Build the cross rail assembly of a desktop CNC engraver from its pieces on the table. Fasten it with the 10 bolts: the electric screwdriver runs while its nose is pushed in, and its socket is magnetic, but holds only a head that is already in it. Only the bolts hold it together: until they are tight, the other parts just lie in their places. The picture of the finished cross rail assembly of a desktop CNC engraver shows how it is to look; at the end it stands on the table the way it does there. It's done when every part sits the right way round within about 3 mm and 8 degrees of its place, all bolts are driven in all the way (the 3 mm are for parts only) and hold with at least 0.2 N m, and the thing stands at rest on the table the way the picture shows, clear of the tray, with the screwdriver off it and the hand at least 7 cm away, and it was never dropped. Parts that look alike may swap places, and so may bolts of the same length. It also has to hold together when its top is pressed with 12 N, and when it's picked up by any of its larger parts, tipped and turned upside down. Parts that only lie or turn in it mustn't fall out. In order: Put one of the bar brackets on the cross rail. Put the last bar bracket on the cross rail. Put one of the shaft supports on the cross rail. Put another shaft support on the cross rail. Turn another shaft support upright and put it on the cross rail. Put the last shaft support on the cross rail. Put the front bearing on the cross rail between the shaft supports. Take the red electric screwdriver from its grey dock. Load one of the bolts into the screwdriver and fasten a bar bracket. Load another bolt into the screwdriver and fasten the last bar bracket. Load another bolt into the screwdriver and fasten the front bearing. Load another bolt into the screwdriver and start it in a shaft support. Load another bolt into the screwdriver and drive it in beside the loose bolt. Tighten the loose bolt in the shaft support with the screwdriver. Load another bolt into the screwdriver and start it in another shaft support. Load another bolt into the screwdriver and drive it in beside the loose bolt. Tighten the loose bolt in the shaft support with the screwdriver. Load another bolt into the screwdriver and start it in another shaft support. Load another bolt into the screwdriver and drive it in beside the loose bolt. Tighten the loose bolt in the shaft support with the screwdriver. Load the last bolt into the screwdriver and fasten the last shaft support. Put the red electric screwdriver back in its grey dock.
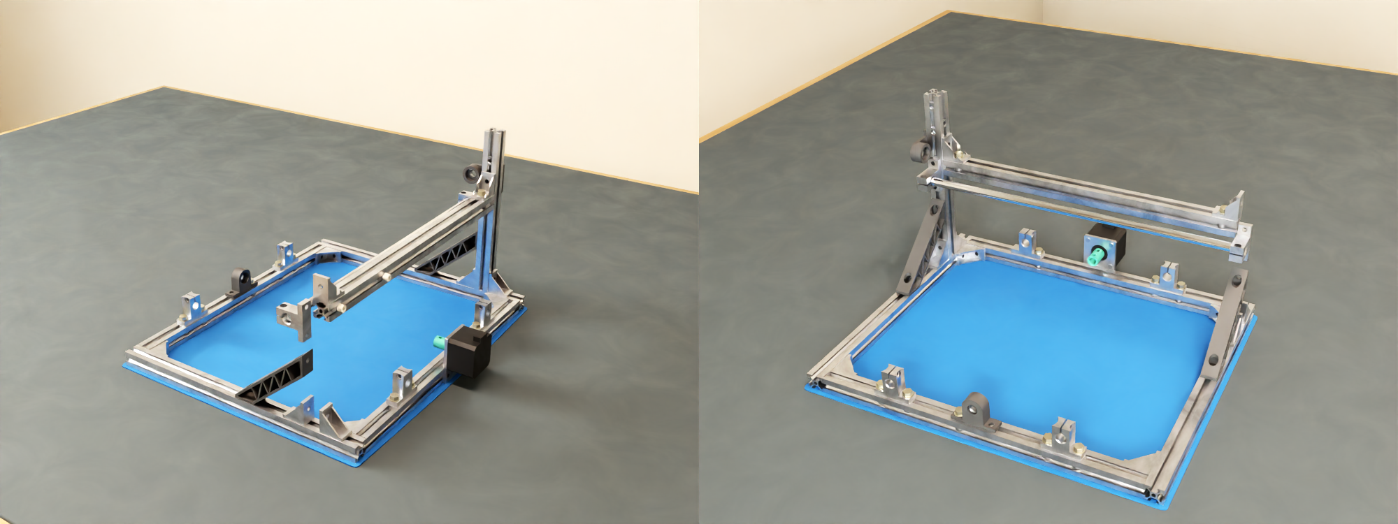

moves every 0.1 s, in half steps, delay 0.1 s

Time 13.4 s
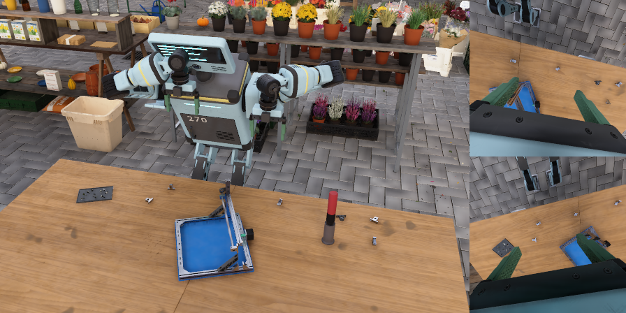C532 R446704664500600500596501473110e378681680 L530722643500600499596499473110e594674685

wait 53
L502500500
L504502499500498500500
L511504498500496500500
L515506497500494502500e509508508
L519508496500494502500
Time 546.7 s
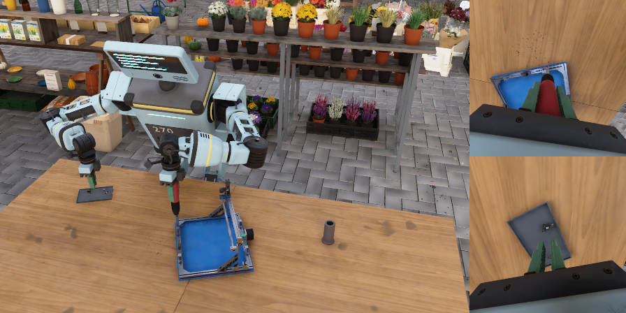C532 R342787655500600501519499598012e292736713 L441755590500600495528505596031e515717608

R487508491500564500500
R489514492500546500500
R491520494500526500500
R496518497500510500500
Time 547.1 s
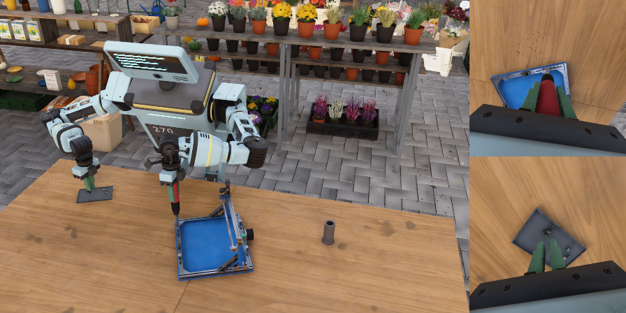C532 R340791654500600501552499585012e292738714 L441755590500600495528505596031e515717608

hold
hold
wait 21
R498502500
R496506501500502500500
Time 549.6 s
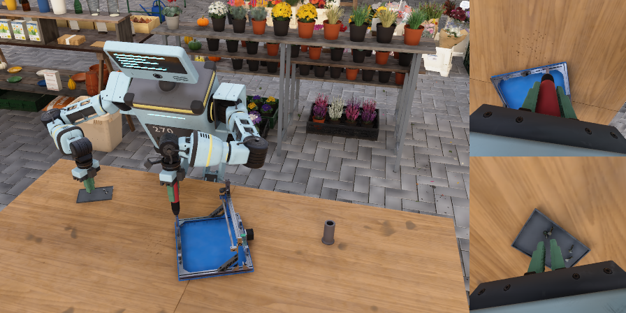C532 R340791654500600501552499585012e292738714 L441755590500600495528505596031e515717608

R496508501500504500500
R500508500
R500508500
R500510500
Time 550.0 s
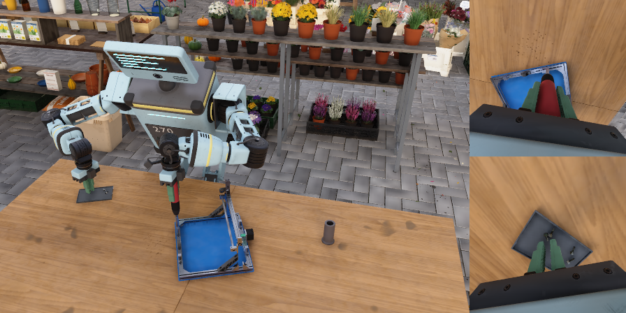C532 R339793654500600501554499584012e293738715 L441755590500600495528505596031e515717608

R500510500
R502510500
R500510500
R500510500
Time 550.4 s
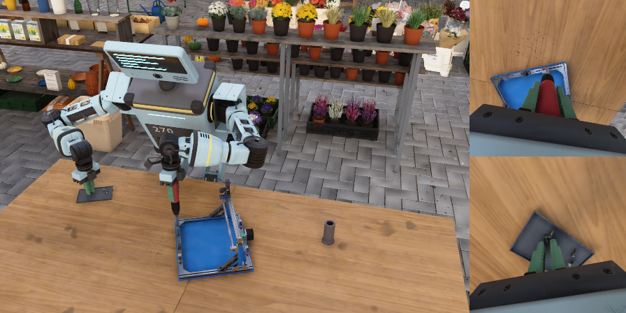C532 R339795654500600501554499584012e293739715 L441755590500600495528505596031e515717608

R500508500e498494500
R500500500e500500500 L500498500
hold
hold
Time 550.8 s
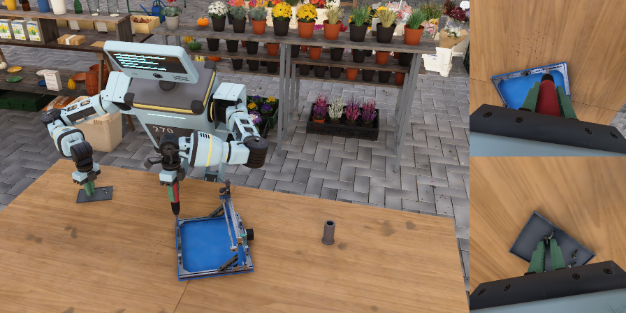C532 R339796654500600501554499584011e293739715 L441755590500600495528505596031e515717608

hold
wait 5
R500500500500500500488
hold
hold
